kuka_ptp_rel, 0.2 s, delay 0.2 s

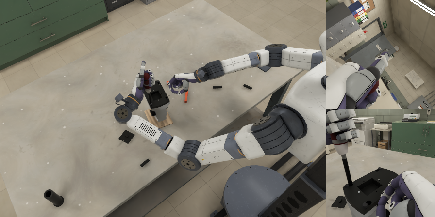R joints 61 4 -77 87 28 -46 85, 545 242 215, -4 66 -75, 96 24 16, 0, tips 18 41 106, 19 53 107, 7 44 67, -10 41 60, -21 40 55. L joints 33 25 19 73 117 -93 24, 551 305 383, -35 -92 20, -94 32 -15, 0, tips 68 -94 79, 22 -39 77, 5 -36 73, -11 -32 67, -29 -43 73. Torso joints 719. Base. Camera -72 686 1165, 49 -30 -81, -59 -80 -6

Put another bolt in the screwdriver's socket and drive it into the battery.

; hold
